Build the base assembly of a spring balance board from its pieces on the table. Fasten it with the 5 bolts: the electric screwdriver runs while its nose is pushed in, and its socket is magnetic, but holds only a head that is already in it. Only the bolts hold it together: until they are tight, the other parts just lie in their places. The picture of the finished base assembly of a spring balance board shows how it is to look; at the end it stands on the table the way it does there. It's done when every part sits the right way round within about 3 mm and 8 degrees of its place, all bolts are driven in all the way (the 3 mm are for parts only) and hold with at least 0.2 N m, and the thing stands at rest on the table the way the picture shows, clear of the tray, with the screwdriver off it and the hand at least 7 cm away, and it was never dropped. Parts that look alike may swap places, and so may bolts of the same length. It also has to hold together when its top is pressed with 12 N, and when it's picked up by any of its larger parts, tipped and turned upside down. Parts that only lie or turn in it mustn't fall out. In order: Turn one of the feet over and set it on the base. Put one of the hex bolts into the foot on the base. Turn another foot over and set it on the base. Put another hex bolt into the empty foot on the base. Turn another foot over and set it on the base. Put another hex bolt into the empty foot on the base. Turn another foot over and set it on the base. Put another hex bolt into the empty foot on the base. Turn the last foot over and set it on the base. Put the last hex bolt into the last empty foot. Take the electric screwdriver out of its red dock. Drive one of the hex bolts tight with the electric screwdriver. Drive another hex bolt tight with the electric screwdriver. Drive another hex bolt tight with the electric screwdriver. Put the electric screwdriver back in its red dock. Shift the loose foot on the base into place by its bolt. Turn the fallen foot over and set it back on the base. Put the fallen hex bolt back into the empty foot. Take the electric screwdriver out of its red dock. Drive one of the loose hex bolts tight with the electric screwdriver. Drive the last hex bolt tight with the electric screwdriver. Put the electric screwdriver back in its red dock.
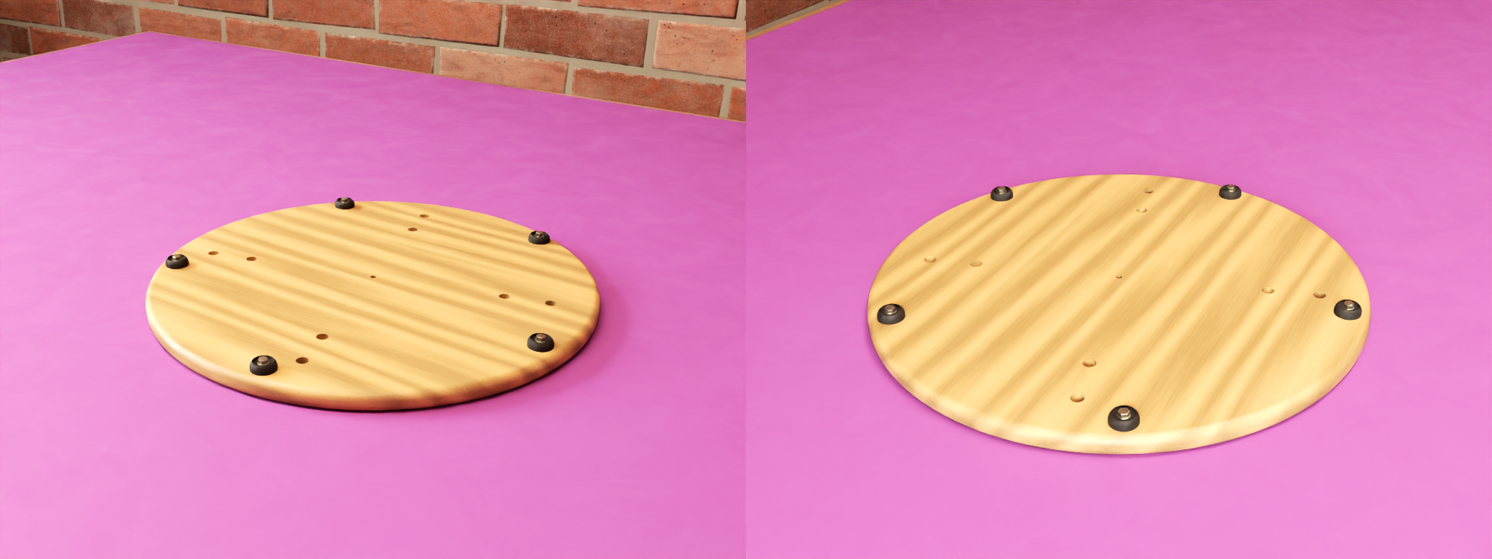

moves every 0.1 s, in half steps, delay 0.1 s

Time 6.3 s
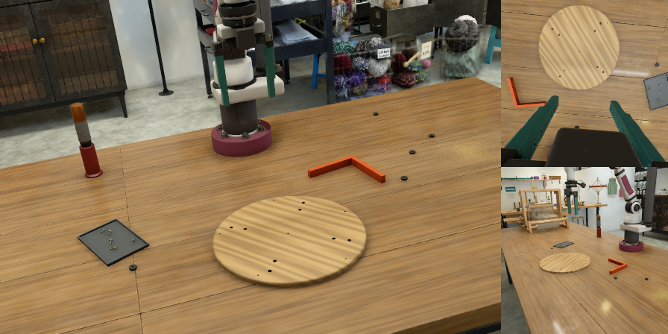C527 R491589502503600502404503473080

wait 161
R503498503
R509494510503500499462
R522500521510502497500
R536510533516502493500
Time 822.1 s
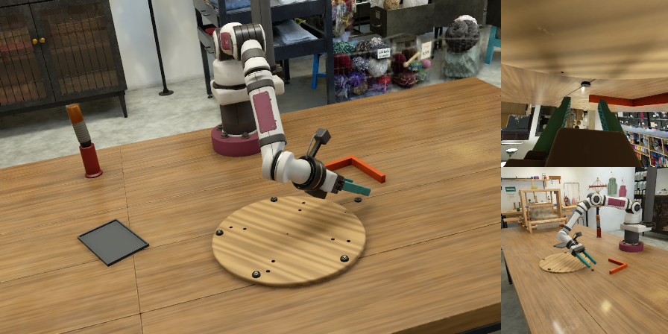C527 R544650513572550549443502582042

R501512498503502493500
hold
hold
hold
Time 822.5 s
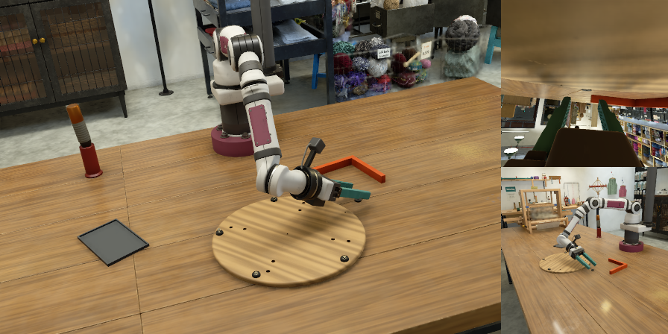C527 R544652513575545549444503583042

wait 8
R500500500500500500484
R499504502
R499508502
R500510500
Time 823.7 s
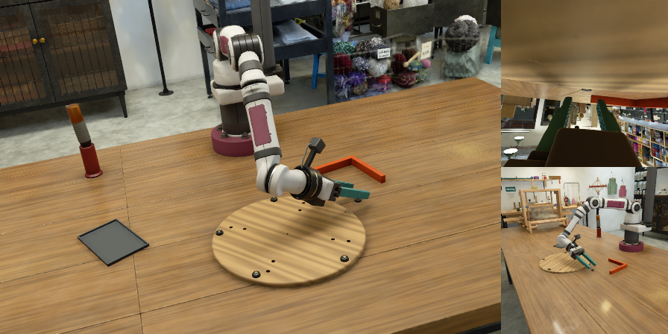C527 R544652513575545549444503583031

R500510500
R500510500
R500510500
R500508500
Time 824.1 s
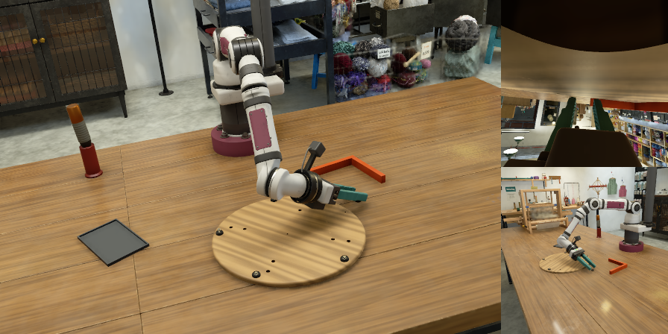C527 R544655513575545549444503583026

R498506499
R498504499
R499504502
R501504503
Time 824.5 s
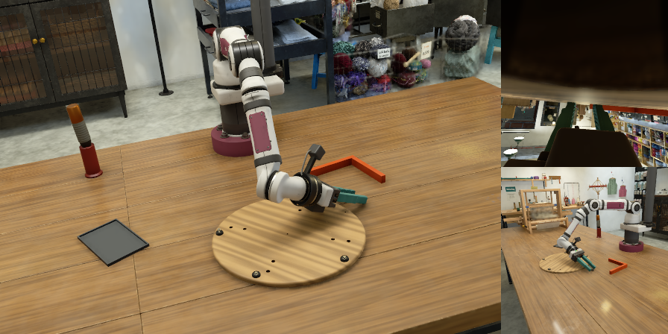C527 R544656513575545549444503583026

R501504503
R500504500
R500506500
R500508500
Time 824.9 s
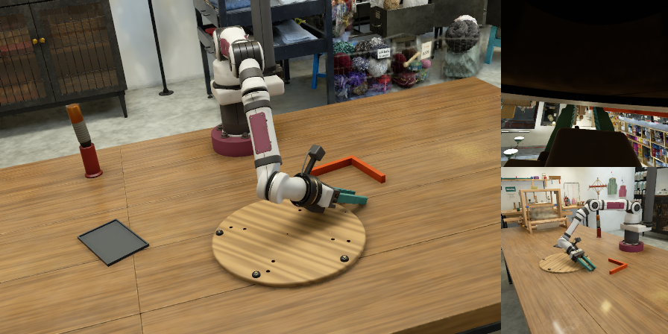C527 R544656513575545549444503583026

R500500500500500500500
hold
hold
hold
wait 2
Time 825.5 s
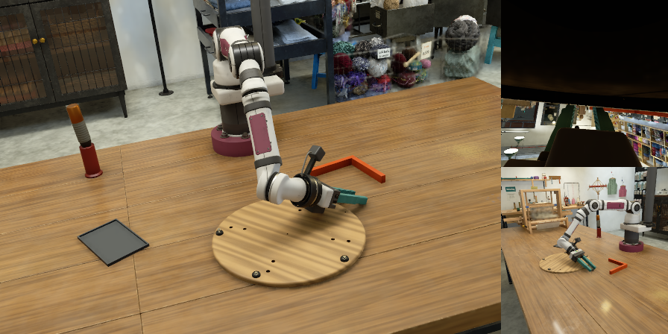C527 R544656513575545549444502583026

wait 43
R500500500499500502487
hold
hold
hold
